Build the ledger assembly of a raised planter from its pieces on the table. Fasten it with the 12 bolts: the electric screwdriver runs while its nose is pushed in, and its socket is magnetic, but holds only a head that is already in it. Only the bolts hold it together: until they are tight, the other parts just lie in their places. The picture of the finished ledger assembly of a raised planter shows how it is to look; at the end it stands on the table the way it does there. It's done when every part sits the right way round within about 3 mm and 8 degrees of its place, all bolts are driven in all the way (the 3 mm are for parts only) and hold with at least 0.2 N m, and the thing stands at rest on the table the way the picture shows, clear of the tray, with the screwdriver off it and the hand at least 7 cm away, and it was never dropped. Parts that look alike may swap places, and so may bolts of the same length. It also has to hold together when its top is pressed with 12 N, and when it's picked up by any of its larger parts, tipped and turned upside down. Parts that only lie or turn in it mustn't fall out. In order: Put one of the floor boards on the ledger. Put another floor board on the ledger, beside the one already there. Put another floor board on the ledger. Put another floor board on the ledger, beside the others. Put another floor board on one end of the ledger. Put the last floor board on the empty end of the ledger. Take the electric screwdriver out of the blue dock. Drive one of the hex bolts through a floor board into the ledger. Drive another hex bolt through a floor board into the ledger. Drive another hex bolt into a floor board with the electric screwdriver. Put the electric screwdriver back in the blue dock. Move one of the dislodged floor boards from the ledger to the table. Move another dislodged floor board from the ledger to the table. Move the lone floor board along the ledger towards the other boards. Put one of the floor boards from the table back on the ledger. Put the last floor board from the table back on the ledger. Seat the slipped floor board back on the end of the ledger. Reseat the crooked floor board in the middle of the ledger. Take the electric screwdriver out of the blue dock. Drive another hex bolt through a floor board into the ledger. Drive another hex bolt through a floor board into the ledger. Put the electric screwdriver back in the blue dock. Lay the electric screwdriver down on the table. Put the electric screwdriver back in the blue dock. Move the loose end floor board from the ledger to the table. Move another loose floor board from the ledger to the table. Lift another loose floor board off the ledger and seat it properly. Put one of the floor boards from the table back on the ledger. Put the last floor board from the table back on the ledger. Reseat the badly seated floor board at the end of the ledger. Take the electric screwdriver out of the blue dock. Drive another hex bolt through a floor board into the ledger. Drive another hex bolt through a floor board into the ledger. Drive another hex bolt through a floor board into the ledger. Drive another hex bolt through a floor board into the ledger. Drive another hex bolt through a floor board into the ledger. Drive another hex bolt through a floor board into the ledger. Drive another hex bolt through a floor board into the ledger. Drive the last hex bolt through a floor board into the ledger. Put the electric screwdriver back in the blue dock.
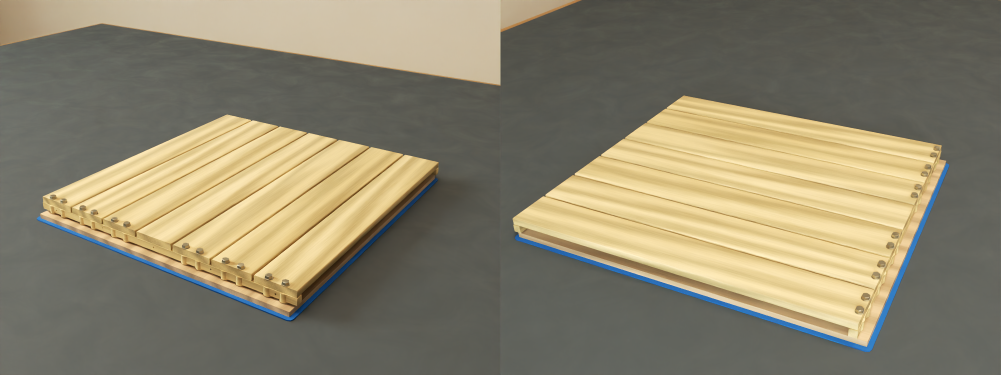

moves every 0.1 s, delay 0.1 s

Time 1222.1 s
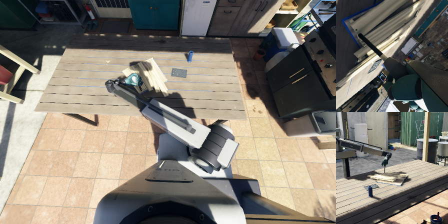C568 R453679388599509490507526596000t536566601i519531574m506529574r491526568l479528567e422656353

R502503501t498502499
R502503501
R502504501r500503486
R501504500500500499500t498503499
Rl504501485
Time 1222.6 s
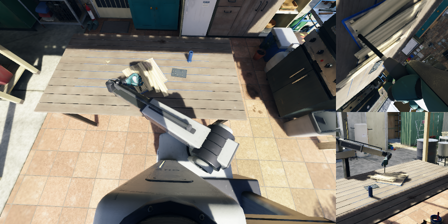C568 R453680388599510490507528596000t536565601i519531574m506529574r491527569l479528567e422656354

R500502498
Rm500499499
Rl504501484
hold
Rt498504498r501502485
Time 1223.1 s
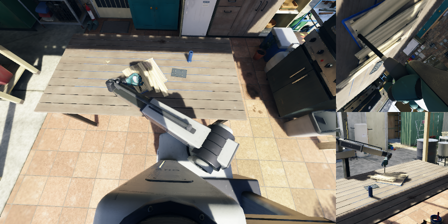C569 R453682384599511489508528596000t536565602i519531574m506528574r491527569l479528567e421658350

hold
Rl504501483
Rr500501484
Rt498504498
hold
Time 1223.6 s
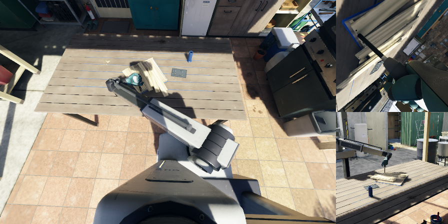C569 R453682383599512489508528596000t536565602i519531574m506528574r492526569l479528567e421657349

R500503499m499501500
R500503502i501499495l504501483
R500503503
R500503504l504500482
R500502504l504501481
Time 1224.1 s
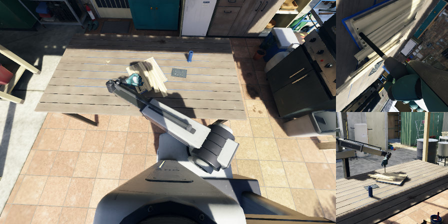C569 R453682384599513492505525597000t536565601i519532573m505529574r492526569l479528567e422658348

Rm501500500l504500482
hold
Rr500502484
R500502503
hold
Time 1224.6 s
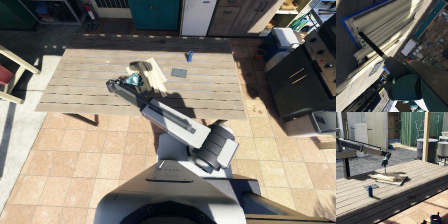C569 R453682384599514491505525597000t536565601i519532573m506529574r492526569l479527567e423657349

Rm500499500l505501483
hold
hold
hold
hold
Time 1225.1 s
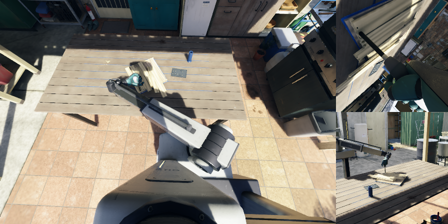C569 R453682384599514491505525597000t536565601i519531573m506528574r492526569l479527567e423657349

hold
hold
hold
R499503502
hold
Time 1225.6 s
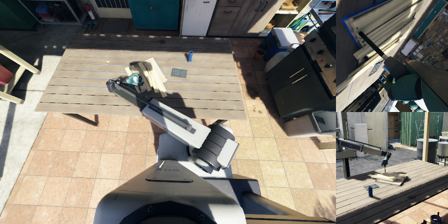C569 R453682384599514491505525597000t536565601i519532573m506528574r492526569l479527567e423657349

R499503502
R499504502r499503484l505502484
R500504501t498503498
hold
hold
